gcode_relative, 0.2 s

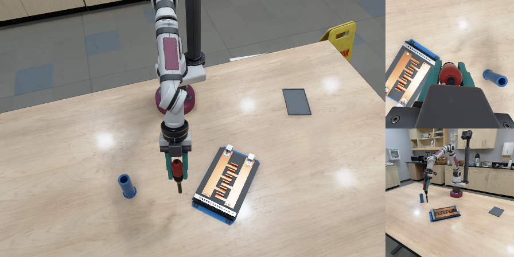R 458 -99 224, 32 -10 -94, -27 -96 1, 30. Camera 839 -153 972, -57 15 -81, 29 96 -2

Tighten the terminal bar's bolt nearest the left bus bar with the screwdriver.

G91 G1 X7.4 Y31.3 Z-13.6 A-0.1 B-0.4 C8.4 S0.2
